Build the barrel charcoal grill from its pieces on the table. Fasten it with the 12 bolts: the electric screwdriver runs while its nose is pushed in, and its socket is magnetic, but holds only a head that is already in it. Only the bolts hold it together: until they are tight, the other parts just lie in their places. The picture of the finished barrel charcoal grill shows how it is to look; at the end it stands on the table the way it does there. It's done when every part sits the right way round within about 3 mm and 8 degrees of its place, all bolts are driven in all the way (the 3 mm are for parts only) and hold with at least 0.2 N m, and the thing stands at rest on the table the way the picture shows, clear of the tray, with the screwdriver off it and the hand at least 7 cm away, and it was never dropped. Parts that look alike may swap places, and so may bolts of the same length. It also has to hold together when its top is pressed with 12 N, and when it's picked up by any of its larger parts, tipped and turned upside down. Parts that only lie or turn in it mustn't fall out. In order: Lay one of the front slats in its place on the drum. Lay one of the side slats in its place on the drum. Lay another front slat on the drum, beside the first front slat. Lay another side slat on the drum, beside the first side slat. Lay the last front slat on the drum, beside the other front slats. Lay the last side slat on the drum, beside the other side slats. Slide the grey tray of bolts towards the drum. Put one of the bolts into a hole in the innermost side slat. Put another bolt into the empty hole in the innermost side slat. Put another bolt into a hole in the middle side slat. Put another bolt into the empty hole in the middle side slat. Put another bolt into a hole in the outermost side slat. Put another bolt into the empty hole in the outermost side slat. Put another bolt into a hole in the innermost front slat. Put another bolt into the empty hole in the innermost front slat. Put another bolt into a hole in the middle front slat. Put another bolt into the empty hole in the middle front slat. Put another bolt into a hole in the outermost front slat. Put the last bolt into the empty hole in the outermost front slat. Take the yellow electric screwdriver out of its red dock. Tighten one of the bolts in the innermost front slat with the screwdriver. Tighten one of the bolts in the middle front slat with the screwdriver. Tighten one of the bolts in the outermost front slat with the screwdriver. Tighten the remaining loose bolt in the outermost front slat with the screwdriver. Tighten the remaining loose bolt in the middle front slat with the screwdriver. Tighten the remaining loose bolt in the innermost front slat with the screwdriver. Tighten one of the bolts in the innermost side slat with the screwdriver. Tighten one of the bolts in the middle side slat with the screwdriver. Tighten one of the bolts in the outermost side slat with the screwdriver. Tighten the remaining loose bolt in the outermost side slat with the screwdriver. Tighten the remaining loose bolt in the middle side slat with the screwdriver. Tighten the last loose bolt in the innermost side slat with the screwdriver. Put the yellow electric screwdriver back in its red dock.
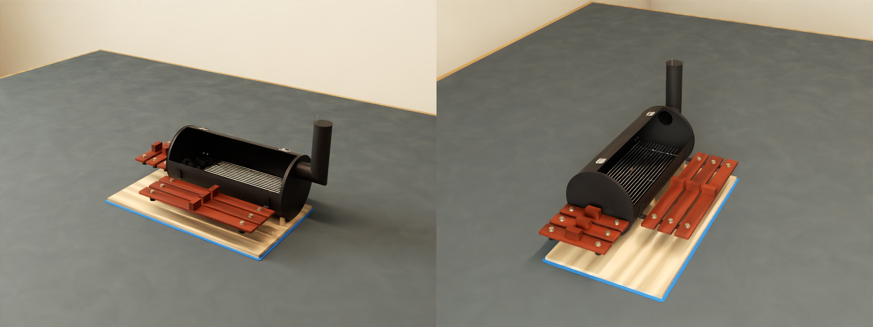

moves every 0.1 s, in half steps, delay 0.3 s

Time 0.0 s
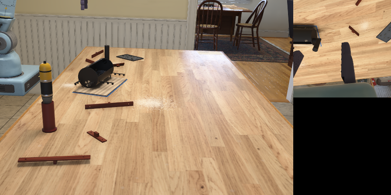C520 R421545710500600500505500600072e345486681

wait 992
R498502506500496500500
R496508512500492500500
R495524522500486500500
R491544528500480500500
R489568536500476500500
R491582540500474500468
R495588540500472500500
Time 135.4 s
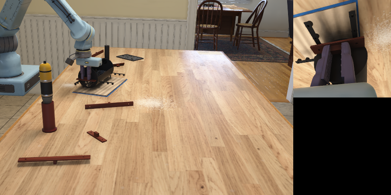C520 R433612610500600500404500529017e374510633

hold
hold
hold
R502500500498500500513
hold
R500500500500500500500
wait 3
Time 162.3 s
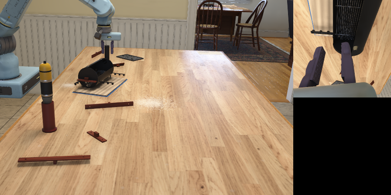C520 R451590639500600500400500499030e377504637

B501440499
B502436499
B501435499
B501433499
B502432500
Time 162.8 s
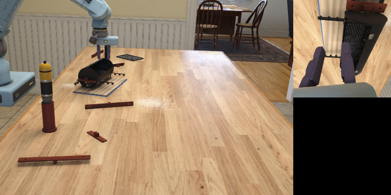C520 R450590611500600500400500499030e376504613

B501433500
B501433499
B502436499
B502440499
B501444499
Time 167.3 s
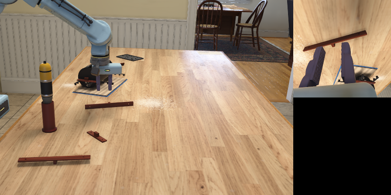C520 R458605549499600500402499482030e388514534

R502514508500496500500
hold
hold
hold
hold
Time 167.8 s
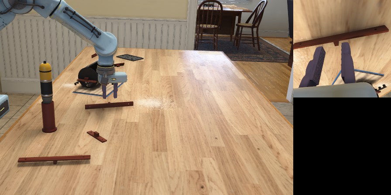C520 R461615558500600500403500474030e395521537

hold
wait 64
R500500500500500500506
R494506508
R487516520
R487526522
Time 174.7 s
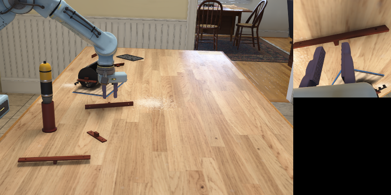C520 R461614557500600500403500474031e395520537

R491536516
R496530504
R500516492
R505504482
R507500480
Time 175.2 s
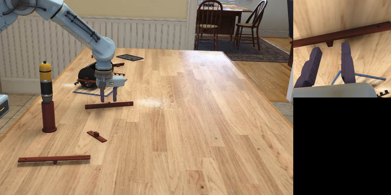C520 R459621561500600500403500474036e396522539

R505490482
R505476482
R509468480
R513468478
R511478484
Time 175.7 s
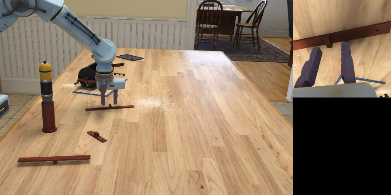C520 R460620556500600500403500474036e396522537

R506492492
hold
hold
hold
hold
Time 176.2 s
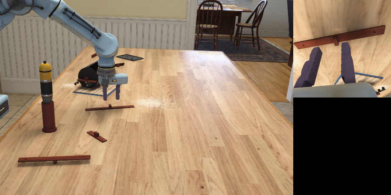C520 R462615553500600500403500474036e395521535

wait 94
R502506502
R506526510
R509546516
R508544514
R504524508
hold
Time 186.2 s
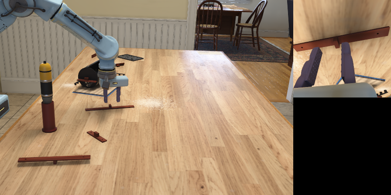C520 R463619554500600500403500474036e397523535

hold
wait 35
R500500500500500500472
hold
hold
hold
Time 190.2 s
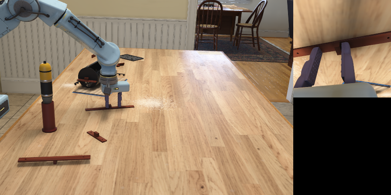C520 R464623556500600500403500474036e399526537

R500500500500500500497
hold
hold
hold
hold
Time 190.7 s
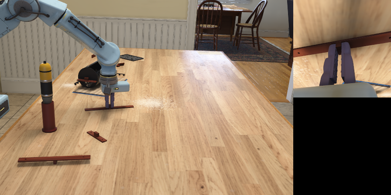C520 R464623556500600500403500474007e399526537

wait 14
R500498500
R500488500
R500480502500498500500
R500476506500496500500
R498474514500490500500
R499462532500482500500
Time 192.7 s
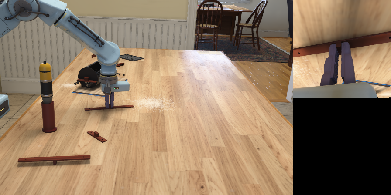C520 R464622556500600500403500474007e399526537

R498450548500478500500
R498446564500472500500
R499448574500468500500
R499458582500466500500
R497466590500466500500
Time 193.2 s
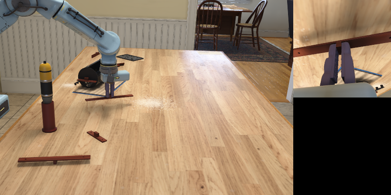C520 R464613562500600500407500462007e396522539

R497472592500468500500
R497478594500468500500
R497484598500466500500
R497490598500466502500
R495496596500468500500
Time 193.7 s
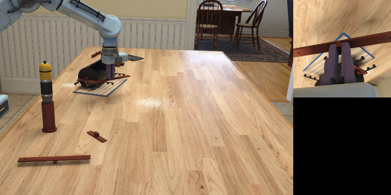C520 R463602585500600500423500436007e396520550

R493506594502468500500
R495516594500466500500
R497526588500468500500
R496534572500472500500
R498536552500478500500
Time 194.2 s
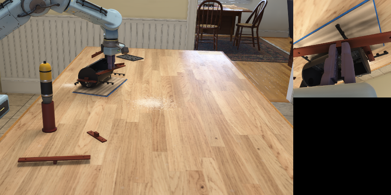C520 R462599612500600500448500415007e399526565

R499530534500484500500
R499520516502490500500
R498510506
hold
hold
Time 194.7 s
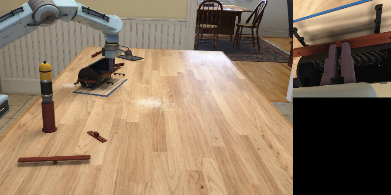C520 R461608629500600499469499405007e402536577

hold
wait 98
R500504502
R494514504
R486528506
R482528505
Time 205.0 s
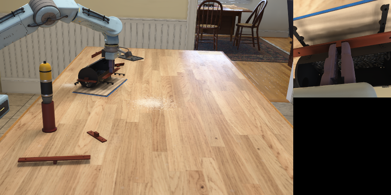C520 R461609630500600500471500404007e403537577

R490516502
hold
R500500500
hold
hold
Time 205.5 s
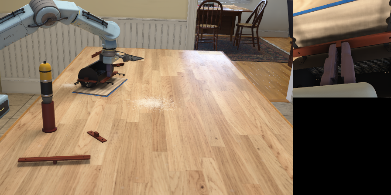C520 R458614631500600500471500404007e403537577

hold
hold
R500500500500500500513
hold
hold
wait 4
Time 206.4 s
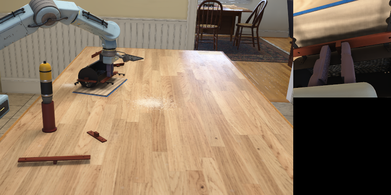C520 R458614631500600500471500404020e403537577

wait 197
R500496498
R498484494
R498476490500502500500
R497478484500506500500
R499482472500514500500
R500478452500524500500
R500476432500534500520
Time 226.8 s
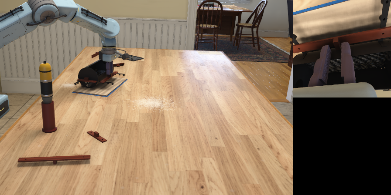C520 R458611630500600500470500405020e402535576

R497478414500542500500
R499482404500544500500
R501488398498546500500
R498490396498546500500
R498492396500546500500
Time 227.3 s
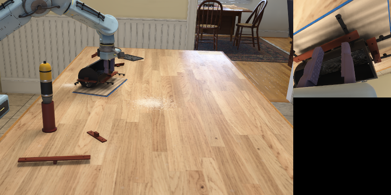C520 R457605612500600500444500417040e399526566

R498496396500546500500
R498500396500546500500
R496500396500546500500
R494500396500546500500
R494500394500548500500
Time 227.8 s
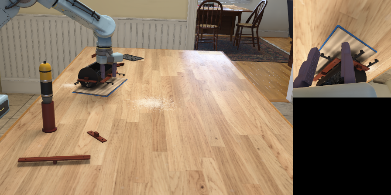C520 R457603581500600500411500454040e391515549

R494502396500546502500
R497504398500544502500
R496506392500546500500
R498506392500546500500
R498508396500546500500
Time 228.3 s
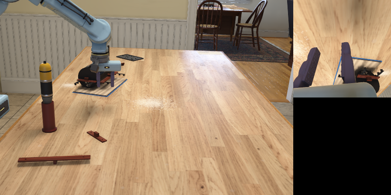C520 R456604552500600501400500496040e387512537

R500512396498546500500
R501512398498546500500
R499514398500546500500
R497518400500546500500
R497524406500544500500
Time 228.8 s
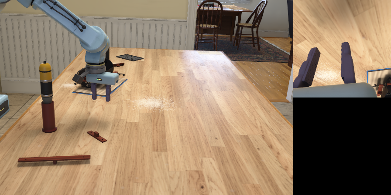C520 R455606526500600500407500536040e385512529

R499530420500538500500
R500528436498532500500
R499522460498522500500
R499514478500512500500
hold
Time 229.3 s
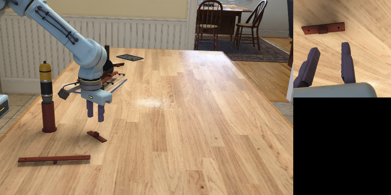C520 R455612501500600500429500570040e387518519

R500502498
hold
hold
hold
hold
hold
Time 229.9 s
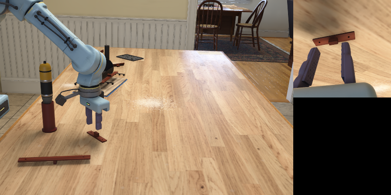C520 R455615496500600500434500575040e389520516

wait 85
R502502500
R506514500
R512534498500502500500
R518546497
R514538500
R506518502
hold
hold
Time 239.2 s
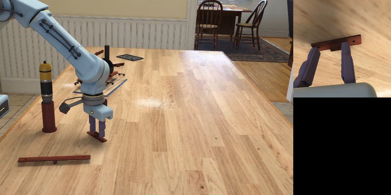C520 R458623496500600500435500576040e393526515

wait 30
R500500500500500500476
hold
hold
hold
hold
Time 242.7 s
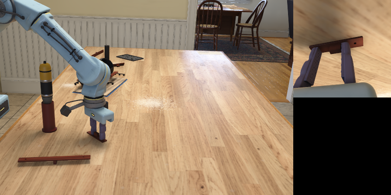C520 R458623496500600500435500576030e393526515

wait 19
R500492500
R500482500
R500478506500498500500
R503480516500496500500
R505474536500494500500
R508468554500492500500
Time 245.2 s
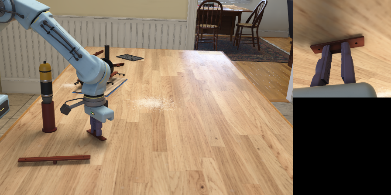C520 R458621496500600500435500576017e393526515

R508466570500488500500
R507466584500486500500
R505470594500486500500
R503476596500488500500
R497482598500488500500
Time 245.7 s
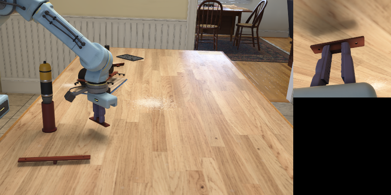C520 R460614508500600500430500571017e391521522

R493482596500486500500
R489484594500486500500
R487484596500486500500
R481486595500486502500
R479488591500486502500
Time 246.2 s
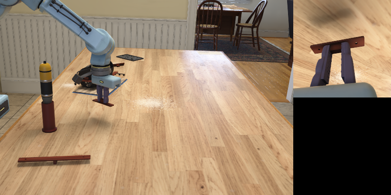C520 R459607534500600500421500562017e389515534

R475490593500486500500
R473490589500486500500
R465490591502488500500
R461490593502488500500
R457492592500486500500
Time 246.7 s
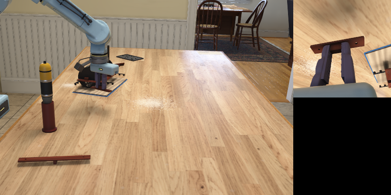C520 R454603562500600500413500549017e385509548

R457498586500486500500
R455504582500486500500
R451512582500486500500
R454518572500488500500
R458520559500490500500
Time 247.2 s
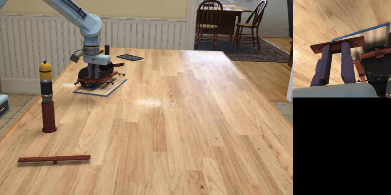C520 R444602584500600500408500539017e381506557

R469520539500492500500
R483518523
R492512510
hold
R500500500
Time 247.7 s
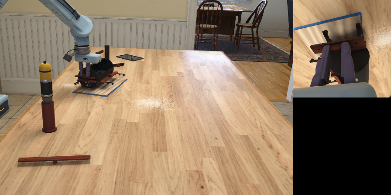C520 R432606602500600500404500529017e379505565

hold
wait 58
R500508502
R500522508
R500530510
R500520508
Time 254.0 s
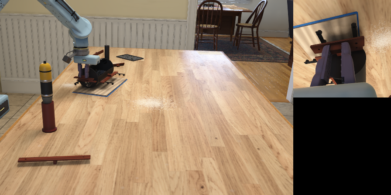C520 R431608603500600500404500529017e379506566

R500508502
hold
hold
hold
hold
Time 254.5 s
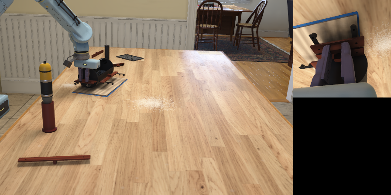C520 R431613605500600500404500529017e381508568

hold
R500500500500500500513
hold
hold
hold
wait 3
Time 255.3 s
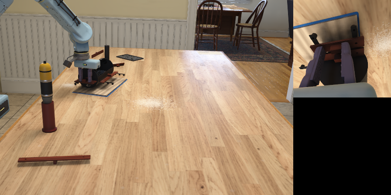C520 R431613605500600500404500529030e381508568

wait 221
R500496502
R496486502
R492478500
R496478492500498500500
R505482480
R515482457500496500500
R520478435500494500500
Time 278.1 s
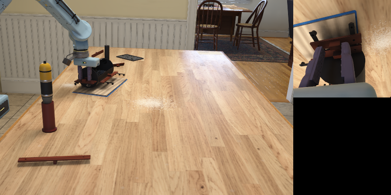C520 R430610605500600500404500529030e380507568

R525480415500494500500
R527484405500494500500
R527488403500492500500
R525492401500492500500
R521494397500492500500
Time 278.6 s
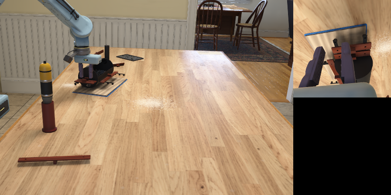C520 R435604591501600500403501525030e378504559

R516496395500492500500
R513498398500494500500
R513498400500494500500
R511498400498492500500
R507498400498492500500
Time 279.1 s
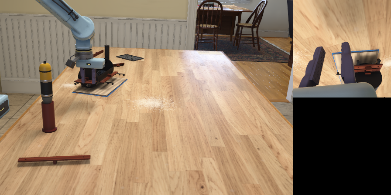C520 R441602563500600500402500517030e377503544

R505500398500492500500
R505502398500492500500
R505506398500494500500
R500506396500494500500
R496508394500492500500
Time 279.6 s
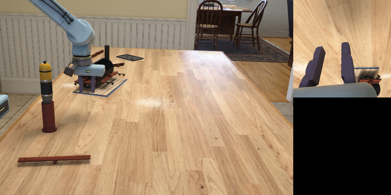C520 R443602535500600500401500510030e376504531

R494508396500492500500
R495508398500492500500
R493510400500492500500
R491510402500494500500
R486510396498494500500
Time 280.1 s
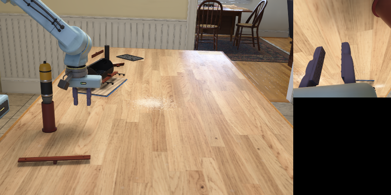C520 R443604504500600500400500502030e375509514

R484512394498492500500
R482514397500492500500
R481518401500492500500
R477522407500492500500
R479526417500494500500
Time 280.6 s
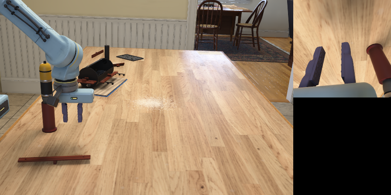C520 R439607476500600500400500495030e373516500

R482526431500496500500
R489522456500496500500
R491516474
hold
hold
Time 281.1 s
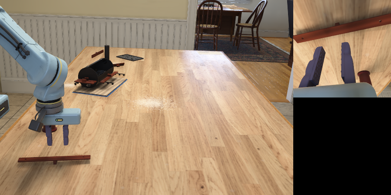C520 R434613453500600500401500489030e371524488

R500500500
hold
R500500500
hold
hold
hold
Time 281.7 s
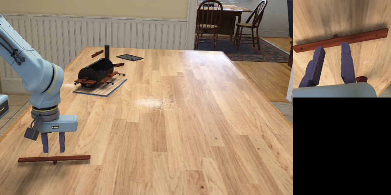C520 R433615451500600500401500489030e371525487

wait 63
R500500502496500500506
R498502506490500498500
R496504512482500497500
R495506516472500497500
R495506520464500495500
R495506520462498495500
R495510520464500497500
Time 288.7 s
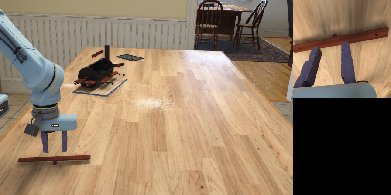C520 R432616453501599487401500489036e372520494

R497516520470500497500
R498522514480500497500
R496530506490500498500
R498530498
R500518492
